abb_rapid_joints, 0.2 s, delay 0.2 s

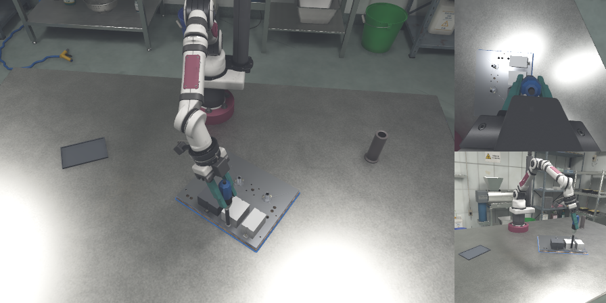R joints -4 39 77 5 66 -84, 509 112 179, 14 34 -93, 86 -51 -6, 30. Camera 1034 167 965, -65 -7 -76, -10 99 0
MoveAbsJ [-3.6,39.2,77.2,5.3,66.3,-84.4], vmax, fine, tool0;
g_MoveTo 30.3;

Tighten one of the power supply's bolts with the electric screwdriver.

MoveAbsJ [-8.0,46.5,63.9,1.2,71.1,-78.7], vmax, fine, tool0;
g_MoveTo 0.5;
